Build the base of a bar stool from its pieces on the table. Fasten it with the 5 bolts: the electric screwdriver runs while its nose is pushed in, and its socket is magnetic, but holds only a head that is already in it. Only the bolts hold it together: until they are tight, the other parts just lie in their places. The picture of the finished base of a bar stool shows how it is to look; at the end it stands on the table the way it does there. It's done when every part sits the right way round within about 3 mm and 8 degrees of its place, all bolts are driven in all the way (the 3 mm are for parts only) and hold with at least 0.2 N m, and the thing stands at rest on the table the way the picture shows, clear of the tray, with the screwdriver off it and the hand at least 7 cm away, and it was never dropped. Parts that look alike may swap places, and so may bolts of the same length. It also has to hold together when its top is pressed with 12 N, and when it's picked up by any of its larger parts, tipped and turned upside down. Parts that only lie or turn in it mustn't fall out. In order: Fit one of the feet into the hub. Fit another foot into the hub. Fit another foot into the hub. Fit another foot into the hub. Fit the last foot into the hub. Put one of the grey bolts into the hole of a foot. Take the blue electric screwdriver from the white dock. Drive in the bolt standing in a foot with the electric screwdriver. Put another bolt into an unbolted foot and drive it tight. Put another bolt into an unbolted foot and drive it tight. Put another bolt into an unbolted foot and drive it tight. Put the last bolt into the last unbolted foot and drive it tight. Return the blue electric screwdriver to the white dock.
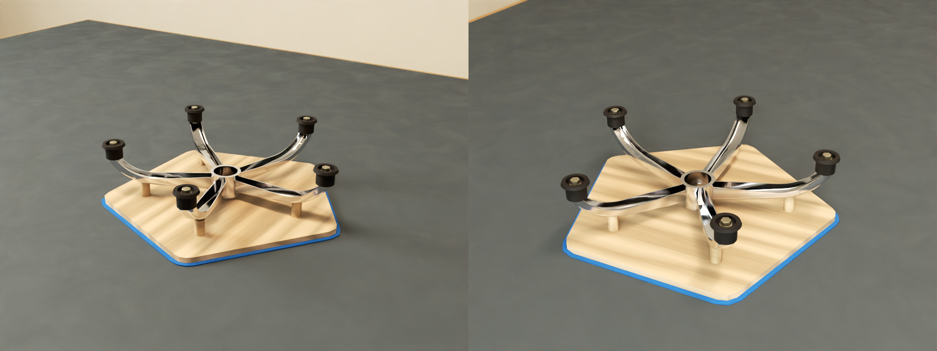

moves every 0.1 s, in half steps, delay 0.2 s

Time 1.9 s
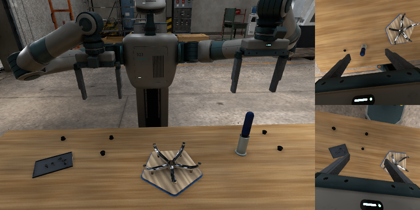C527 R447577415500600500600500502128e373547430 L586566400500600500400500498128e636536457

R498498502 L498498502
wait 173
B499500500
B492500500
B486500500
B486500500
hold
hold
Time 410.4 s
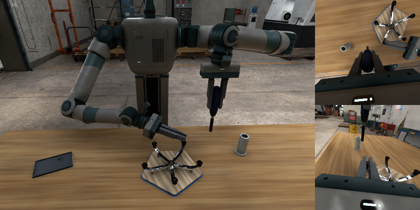C527 R531624410593525472471500404009e391614464 L557587410500600500400500498031e630534452

R500504502
R500504504
R498506504
hold
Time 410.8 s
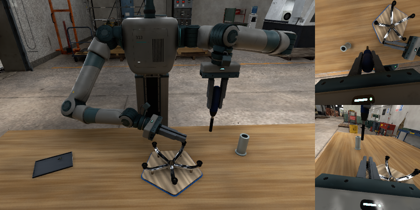C527 R531625410593524471471500404009e391614464 L557587410500600500400500498031e630534452

hold
hold
hold
hold
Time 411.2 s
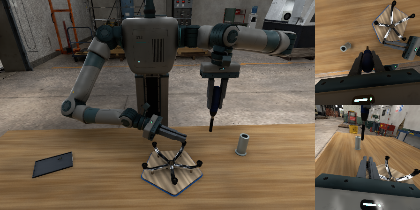C527 R531625410593524471471499404009e391614464 L557587410500600500400500498031e630534452

hold
R500502504
R500496504
R500488504
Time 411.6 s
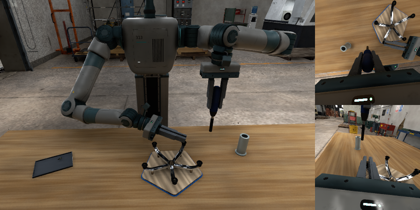C527 R531625410593524471471500404009e391614464 L557587410500600500400500498031e630534452

R500482504e498492490
R498478502
R498484502
hold
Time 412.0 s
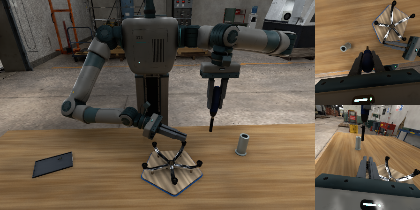C527 R531623410593525472471500404009e391613463 L557587410500600500400500498031e630534452

hold
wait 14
R500504502
R500508502
R500510504
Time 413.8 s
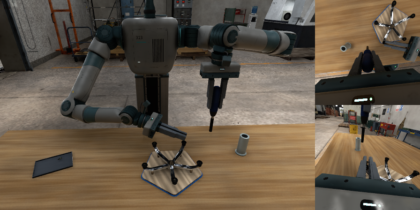C527 R531622410593525472471500404009e391613463 L557587410500600500400500498031e630534452

R498508504
R498508504
R496508502
R498506502
